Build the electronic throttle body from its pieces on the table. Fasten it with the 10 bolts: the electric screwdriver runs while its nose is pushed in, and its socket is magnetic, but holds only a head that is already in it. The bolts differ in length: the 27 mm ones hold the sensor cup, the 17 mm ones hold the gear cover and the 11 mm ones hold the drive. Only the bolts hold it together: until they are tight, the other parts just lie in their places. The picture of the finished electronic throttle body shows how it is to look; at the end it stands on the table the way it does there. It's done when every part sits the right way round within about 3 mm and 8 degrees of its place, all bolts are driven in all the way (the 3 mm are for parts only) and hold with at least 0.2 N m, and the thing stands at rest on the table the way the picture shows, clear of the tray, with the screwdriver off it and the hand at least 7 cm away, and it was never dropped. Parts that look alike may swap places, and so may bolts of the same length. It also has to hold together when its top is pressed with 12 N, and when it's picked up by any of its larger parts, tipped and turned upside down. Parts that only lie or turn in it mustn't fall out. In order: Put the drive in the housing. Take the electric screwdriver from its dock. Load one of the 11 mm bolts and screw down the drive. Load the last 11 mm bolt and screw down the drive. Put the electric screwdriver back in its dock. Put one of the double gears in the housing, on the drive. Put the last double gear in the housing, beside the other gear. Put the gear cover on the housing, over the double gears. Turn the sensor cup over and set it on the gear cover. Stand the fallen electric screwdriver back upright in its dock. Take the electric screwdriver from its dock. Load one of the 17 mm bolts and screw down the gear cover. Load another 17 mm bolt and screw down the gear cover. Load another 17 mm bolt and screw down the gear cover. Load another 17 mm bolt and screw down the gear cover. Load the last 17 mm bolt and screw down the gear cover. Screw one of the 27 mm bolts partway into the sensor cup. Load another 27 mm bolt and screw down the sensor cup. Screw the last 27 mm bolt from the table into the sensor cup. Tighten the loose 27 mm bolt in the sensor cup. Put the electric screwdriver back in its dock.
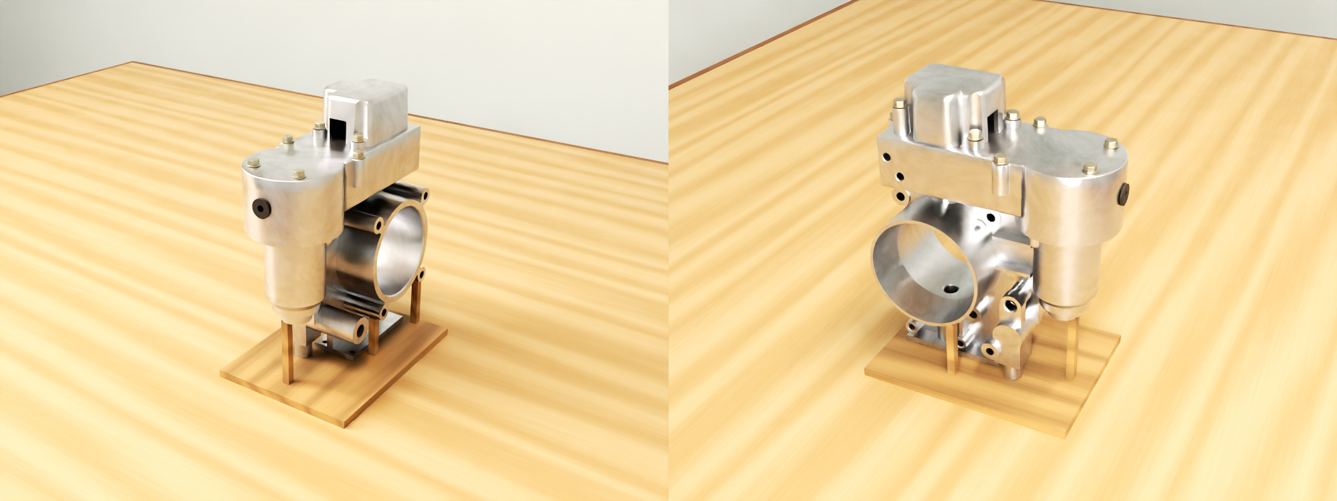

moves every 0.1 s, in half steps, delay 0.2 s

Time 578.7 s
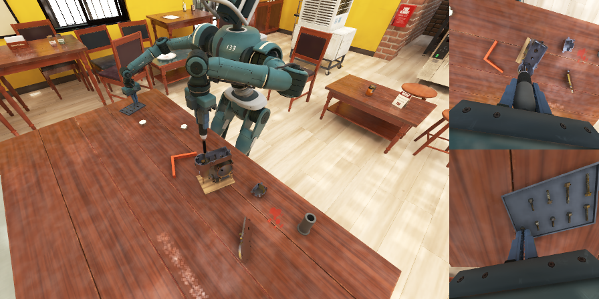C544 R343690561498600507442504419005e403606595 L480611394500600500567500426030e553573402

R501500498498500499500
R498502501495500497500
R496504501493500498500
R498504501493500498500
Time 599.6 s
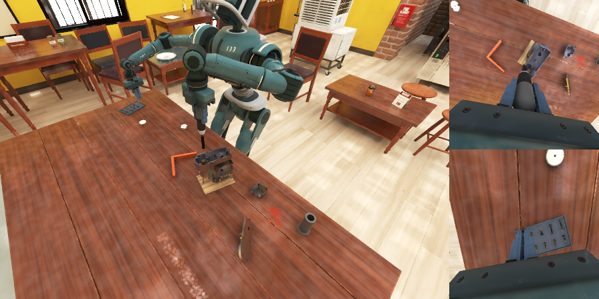C544 R360674545514598486439497421003e406601602 L478607399500600500575500433030e550576401

R580464426479504479500 L466472583500450500500
R580466424479504479500 L464476588500448500500e458468514
R580464424479504479500 L462474591500448500500
R580462426479504479500 L464474590500448500500
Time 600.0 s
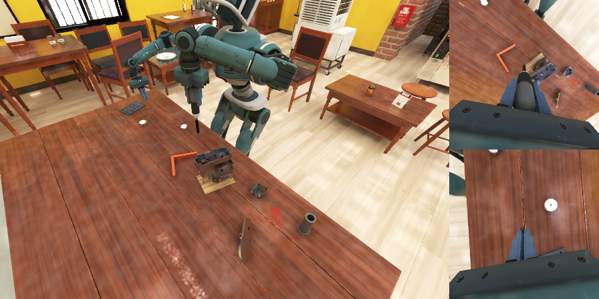C544 R378666530528592471436495424003e407600605 L471601416500600500592500462030e543568403

R580464426481504479500 L466474589501446502500
R582466425480504477500 L466476587501446502500
R581466430481504479500 L463476586500448500500e448456536
R579464430479504479500 L463474586500448500500
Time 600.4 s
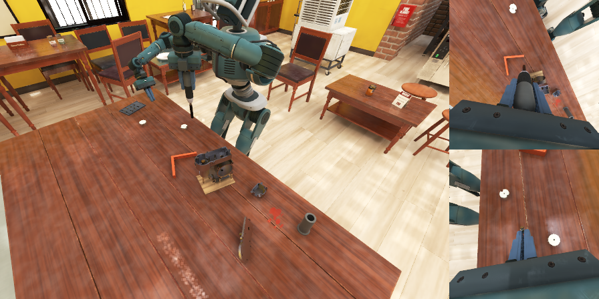C544 R395658513540581457432495427003e406601604 L463595435500600499600500500030e532560408

R581464430479502479500 L464476584501450502500
R581466430481502479500e489512478 L470480574501456502500
R583462429481504479500 L477482561500464500500
R579460428481504479500 L483484543500474500500
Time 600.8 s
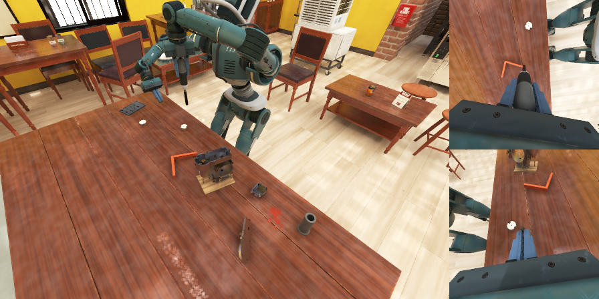C544 R413651498551567445430495429003e405604601 L456590453500600499593500536030e521551416

R577462429481502479500 L488488529500482500500
R577464429481502479500 L492492515501490502500
R576462432481502479500
R572462433481504479500
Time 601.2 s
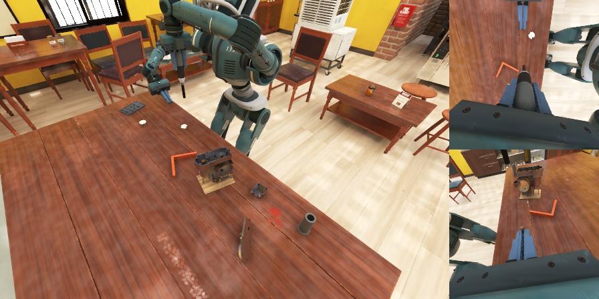C544 R430643483559550436428497431003e402608594 L452588462500600499585500552030e515547423

R567462436484502480500
R557466447487502483500e494522452
R546470457488502487500
R531478472491502490500
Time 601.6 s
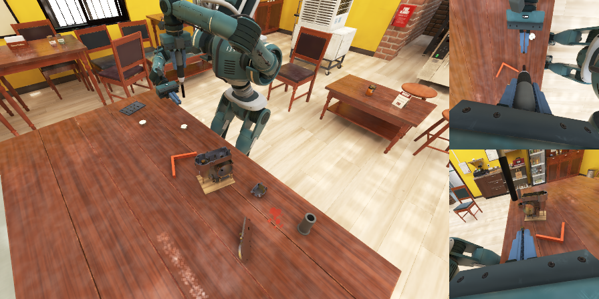C544 R445635469564532430427499432003e400615583 L452587462499600499585501553030e515546423

R519486486
R509490495
hold
hold
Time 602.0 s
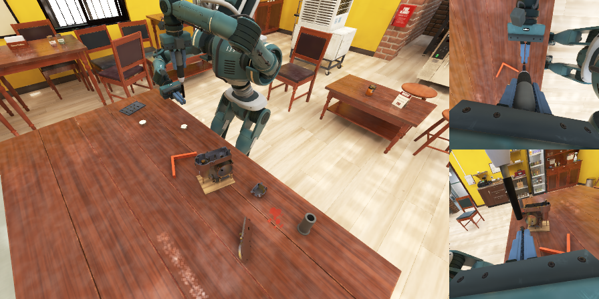C544 R451630463565525428426500433003e400618577 L452587462499600499585501553030e515546423

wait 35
R501496498
R505492494
R504490493
R505490494
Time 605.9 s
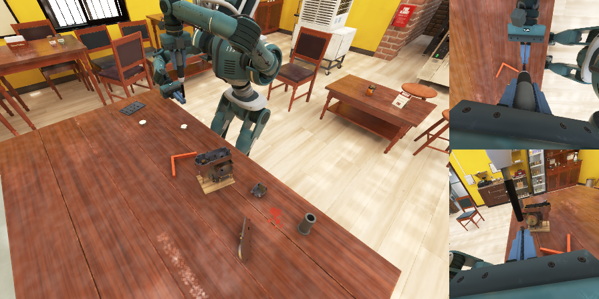C544 R451630463565525428426500433003e400617576 L452587462499600499585501553030e515546423

R503492497
R502492499
R499492498
R499494496
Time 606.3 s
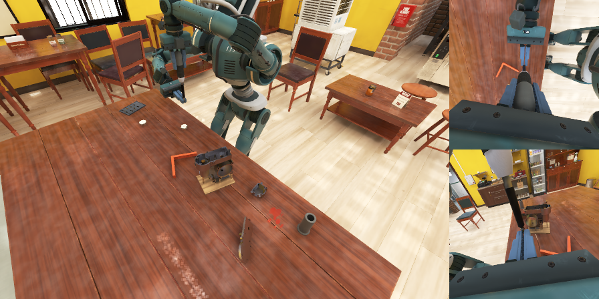C544 R452628462565525428426500433003e399617575 L452587462499600499585501553030e515546423

R501496498
R503496503
hold
R499496504
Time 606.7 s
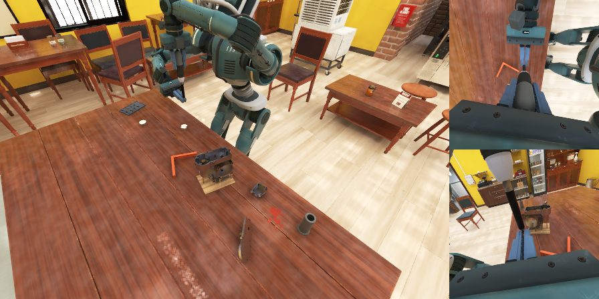C544 R452627461565525428426500433003e399616574 L452587462499600499585501553030e515546423

R496496501
R496498499
R499496496 L502502499499510498500
R503496495 L502502499499526498500
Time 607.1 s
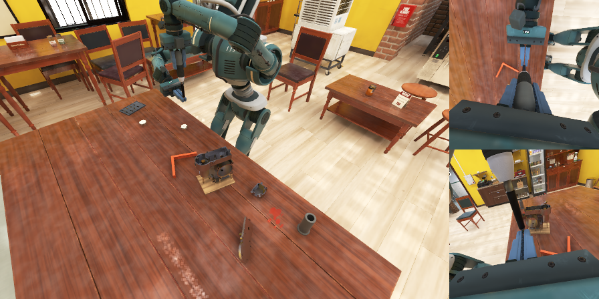C544 R452626462565526428426500433003e399616575 L452587462499600500585501553030e515546423

R501496498498500499500 L500502500499546498500
R501498502 L501502502501564498500
L500502500502578499500
L500500500502588499500
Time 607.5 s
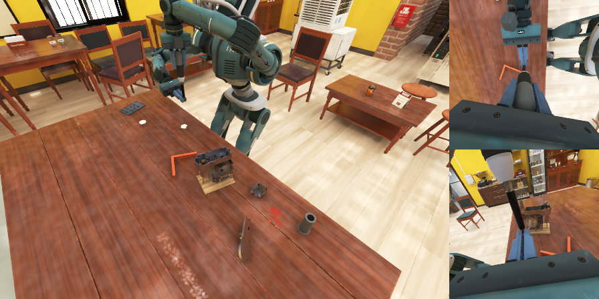C544 R452626461565525428426500433003e399616574 L452587462499600499593501536030e514548423

R500500500 L500498500500594500500
L498498501500594500500
L498498501500588500500
L498500501500580500500
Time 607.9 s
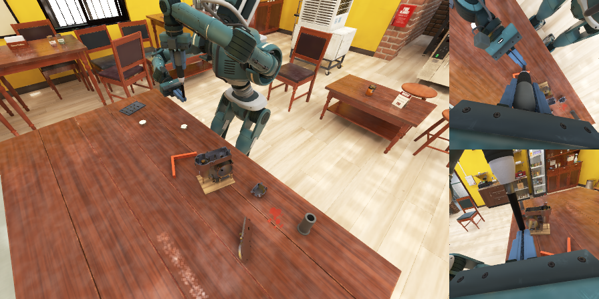C544 R452626462565525428426500433003e399616574 L452587462499600500597501474030e511553420

L500500500500556500500
hold
L500498500500504500500
hold
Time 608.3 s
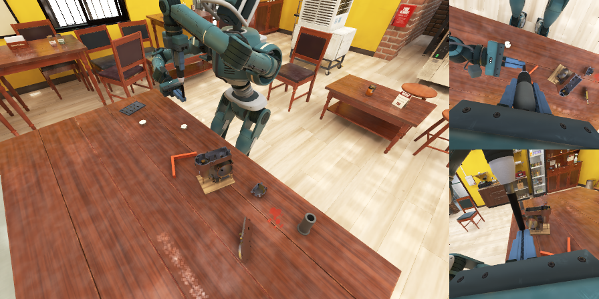C544 R452626462565525428426500433002e399616575 L452588462499600500568500427030e509558419

Re525558499 Le467554495
hold
hold
hold
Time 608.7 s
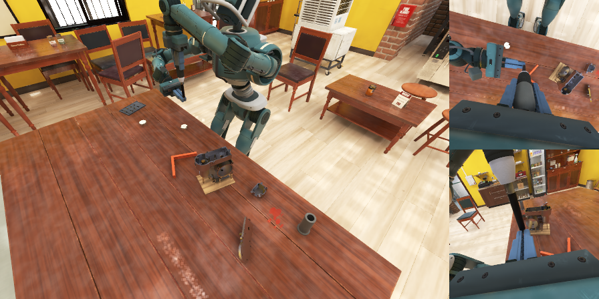C544 R452626462565525428426499432003e400620574 L452587462500600500567500426030e506562419

hold
hold
hold
hold
hold
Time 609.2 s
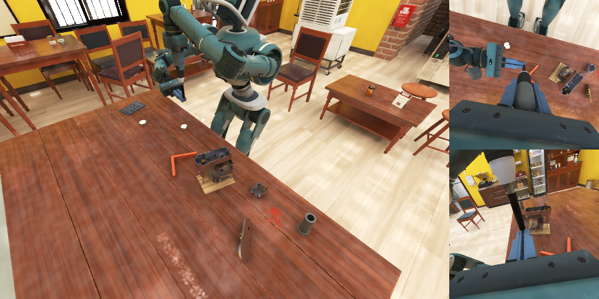C544 R452626462565524428426500433003e402623574 L452587462500600500567500426030e504565419

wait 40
R500500500500500500514
R500500500500500500504
hold
R500500500500500500493
R500500500500500500504
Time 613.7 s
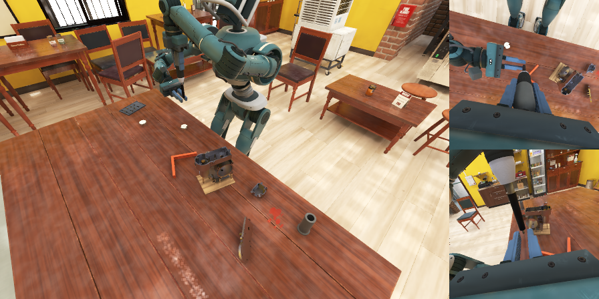C544 R452626462565525428426500433010e402623574 L452588462499600500567500426030e504565419

hold
hold
R497498505
R493496511
R482494518 L503500495
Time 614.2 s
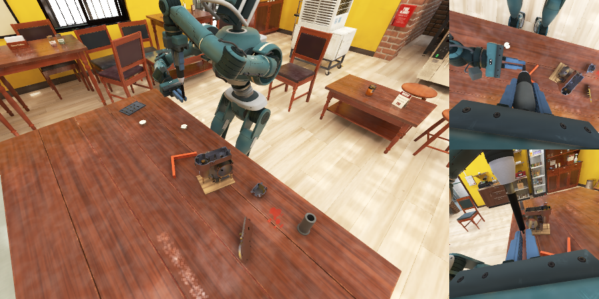C544 R452626462565525428426500433009e402623574 L452588462499600500567500426030e504565419

R473494527502500501500 L507502488e517494493
R460494535508500506500 L513506473e533488484
R448492543514500512500 L521508458e545486476
R435494547520500519500 L528512440e564480470
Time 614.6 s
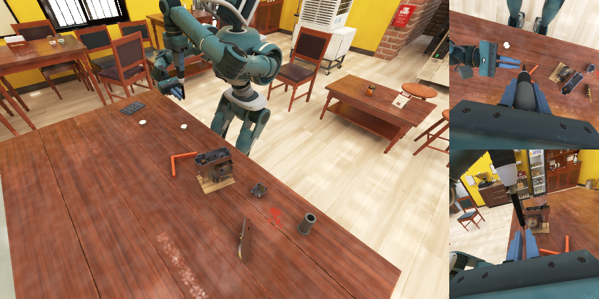C544 R448625465565525428426500433009e402622579 L452588460499600500567500426030e506565418

R424500548526500524500 L533516423e581476472
R415502550531500528500 L538516411e590474473
R410504556534500531500 L543518406e587486476
R409506558537500533500 L542520404
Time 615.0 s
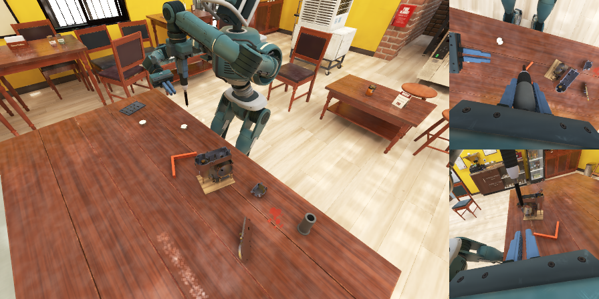C544 R435624475560543433426500433009e401613586 L458591448499600500567501426030e519561412

R405510560539500534500 L541520400
R405508558540500536500 L541520398e560528478
R403506558540500536500 L543518399
R403504558540500536500 L544518401
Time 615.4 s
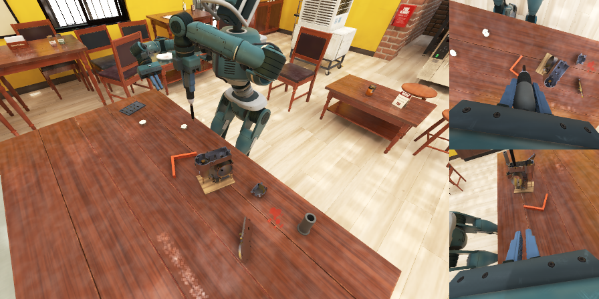C544 R415625488547572448425500433009e399604589 L466596427499600500567501426030e536563406

R403504558539498534500 L541520400
R406504557539498534500 L540522404
R414502555537500533500 L537522414
R426500547531500528500 L533524428e529514498
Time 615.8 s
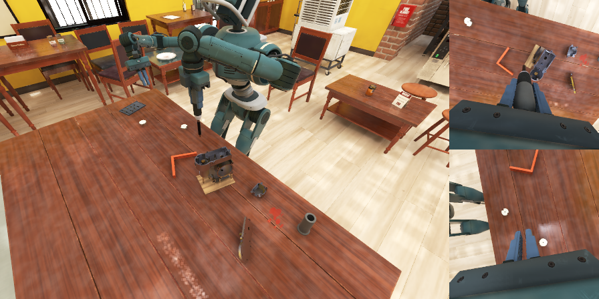C544 R394626500526593472426500433009e397598585 L476600406499600500567501426030e547569403

R440498537526500524500 L525528443
R458498527518500518500 L517528459
R474500516512500511500 L510526476
R486502508 L503518491
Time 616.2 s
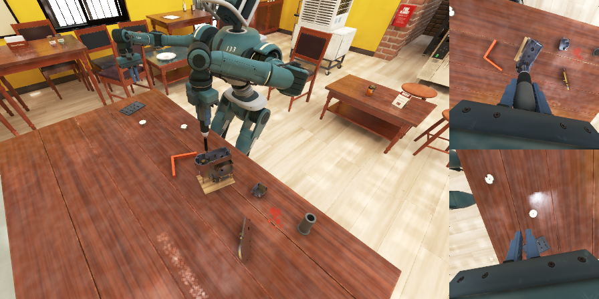C544 R379626511506600494425501433009e396595582 L483606390499600500567501426030e554573402

L499512498
R500500500501500502500
hold
hold
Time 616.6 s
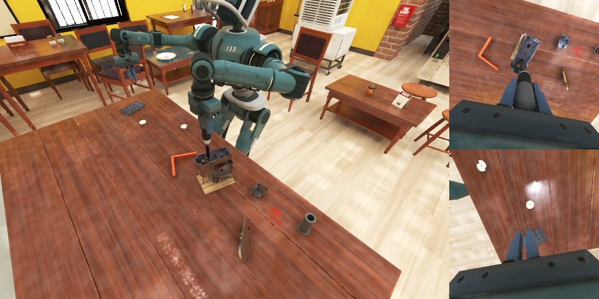C544 R375626513501600500425501433009e396594581 L484611386500600500567500426030e555575402

R500500500
hold
hold
hold
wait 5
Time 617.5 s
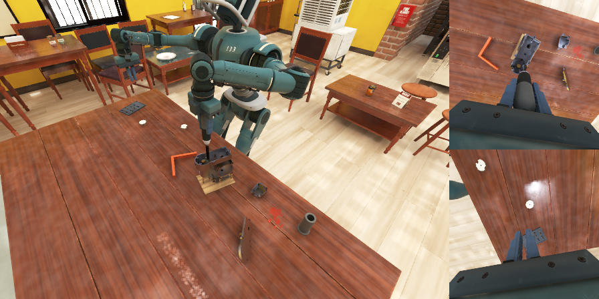C544 R375626513501600500425500433009e396594581 L484611386499600500567500426030e555575402

hold
hold
hold
hold
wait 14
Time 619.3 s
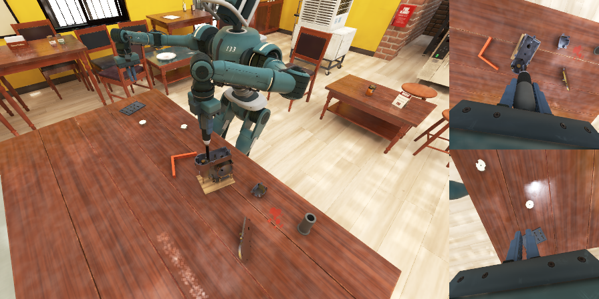C544 R375626513501600500425500433009e396594581 L484611386499600500567500426030e555575402

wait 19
L500504500
L499512502
L498520501
L498526501
L498528501
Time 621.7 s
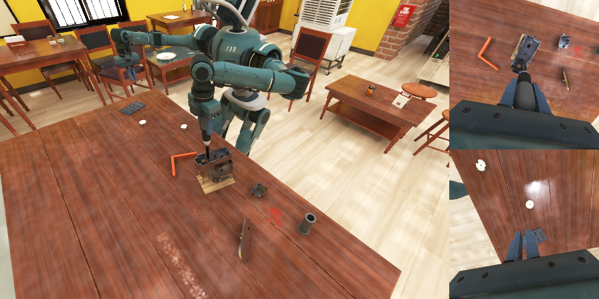C544 R375626513501600500425500433009e396594581 L484612387499600500567500426030e555575402

L500528500
L500522500
L502516499
L500508500
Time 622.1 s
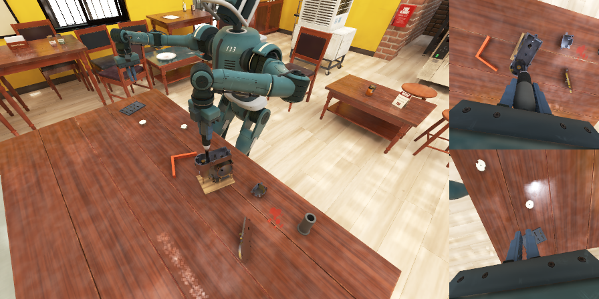C544 R375626513501600500425500433009e396594581 L483618386499600500567500426030e556578401

L501506502
hold
hold
hold
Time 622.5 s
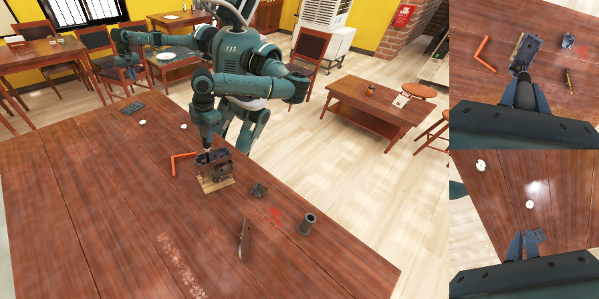C544 R375626513500600500425500433009e396594581 L483621386499600500567500426030e556579401

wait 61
L501502502
L501502504
L502502506
hold
L497498503
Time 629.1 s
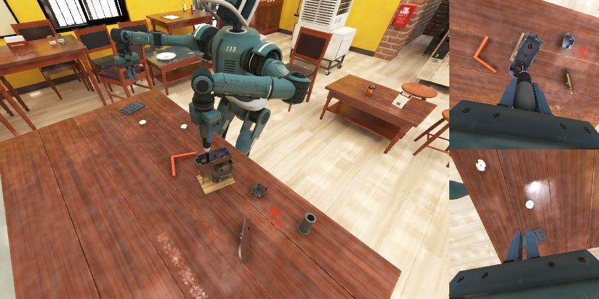C544 R375626513501600500425500433009e396594581 L483621387500600500567500426030e556579401

L496498499
L495498497
L498498494
L503498495
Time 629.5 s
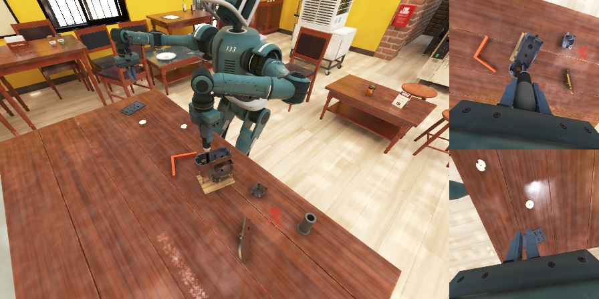C544 R375626513501600500425500433009e396594581 L483621387500600499567500426030e556579401

L504498499
L505498503
L504498505498500501500
L502498506
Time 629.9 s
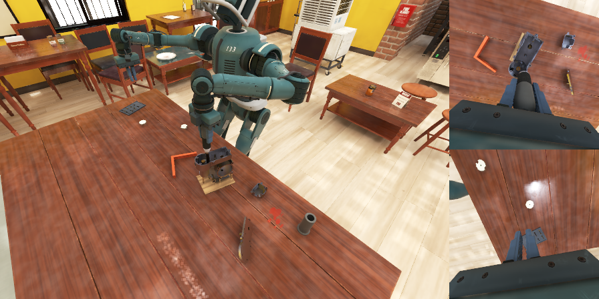C544 R375626513500600500425500433009e396594581 L483621386500600501567501426030e556579401

L498498507
L495498504
L494498502
L499500498
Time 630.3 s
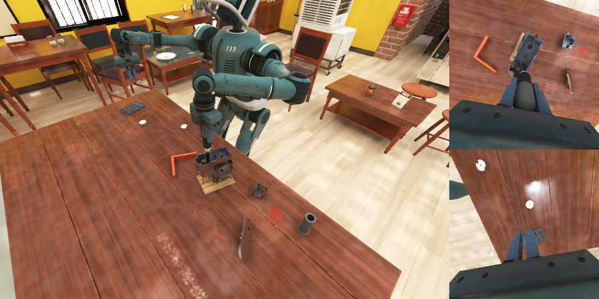C544 R375626513501600500425500433009e396594581 L484621387499600499567500426030e557579401

hold
hold
L500498500
hold
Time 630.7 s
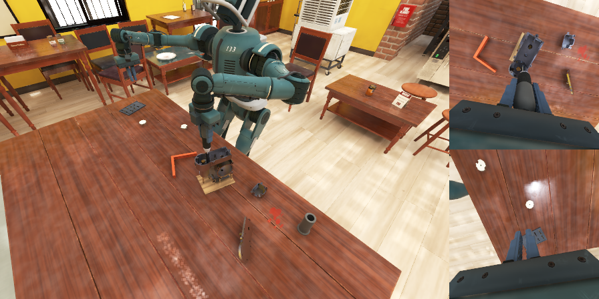C544 R375626513501600500425500433009e396594581 L483621387500600499567500426030e556579401

hold
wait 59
L500500500
L500506500
L500508500
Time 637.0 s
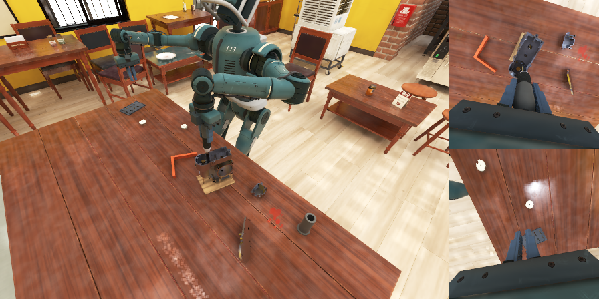C544 R375626513501600500425500433009e396594581 L483621387500600500567500426030e556579401

L500508500
L500508500
L500510500
L500512500
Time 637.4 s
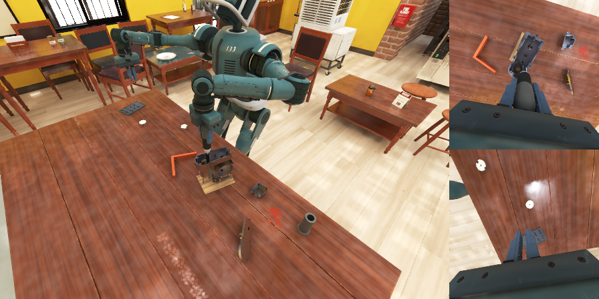C544 R375626513500600500425500433009e396594581 L483622387500600499567500426030e556580401

hold
L500510500
L500512500
hold
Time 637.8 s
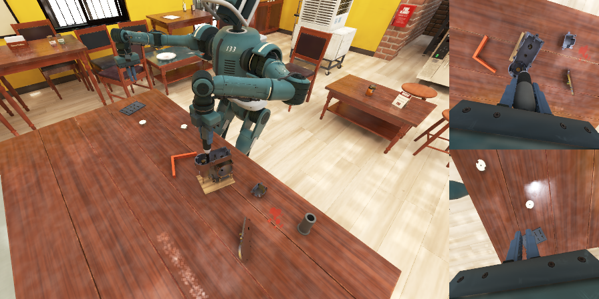C544 R375626513500600500425500433009e396594581 L483623387500600499567500426030e556580401

hold
L500512500
hold
hold
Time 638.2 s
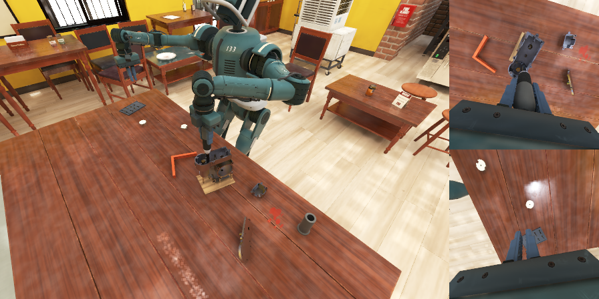C544 R375626513500600500425500433009e396594581 L483623387500600499567500426030e556580401

L500512500
L500514500
hold
hold
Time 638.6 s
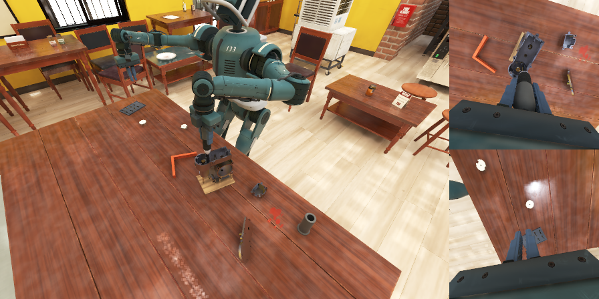C544 R375626513500600500425500433009e396594581 L483624387500600499567500426030e556580401

hold
hold
hold
hold
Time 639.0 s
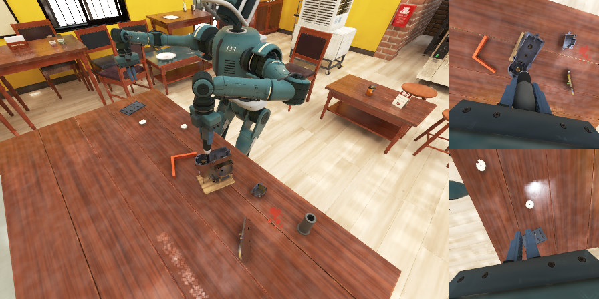C544 R375626513500600500425500433009e396594581 L483624387500600499567500426030e556580401

L500514500
hold
hold
hold
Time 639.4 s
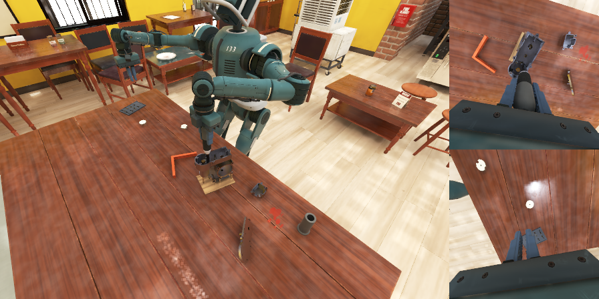C544 R375626513500600500425500433009e396594581 L483624387500600499567500426030e556580401

hold
L500514500
hold
hold
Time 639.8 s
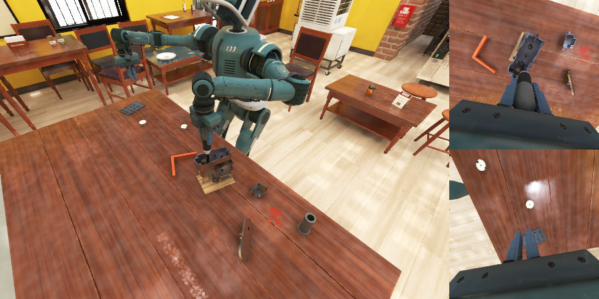C544 R375626513500600500425500433009e396594581 L483624387500600499567500426030e556580401

hold
L499514498
hold
hold
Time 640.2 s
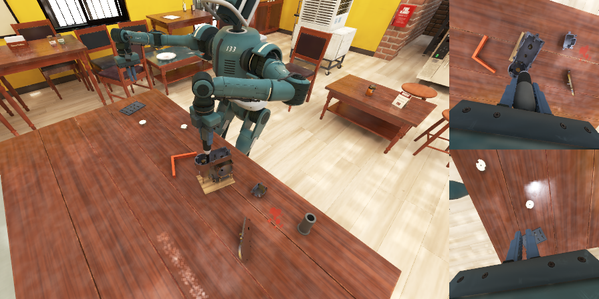C544 R375626513500600500425500433009e396594581 L483624387500600499567500426030e556580401

L500514500
hold
hold
hold
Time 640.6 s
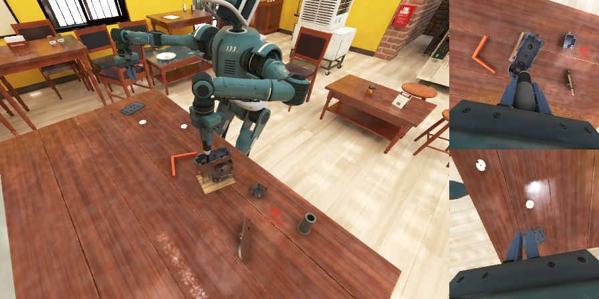C544 R375626513500600500425500433009e396594581 L483624387500600499567500426030e556580401

hold
hold
Le483596493
Re501494502
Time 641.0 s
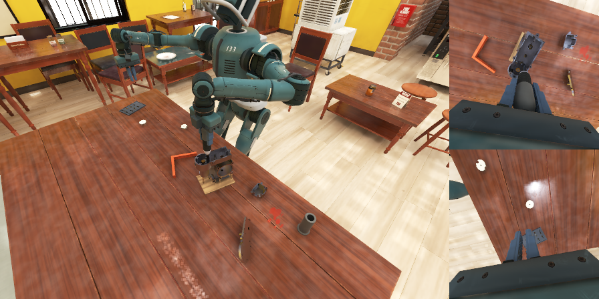C544 R375626513500600500425500433009e396594581 L483624387499600499567500426030e556580401

Le493560496
hold
hold
hold
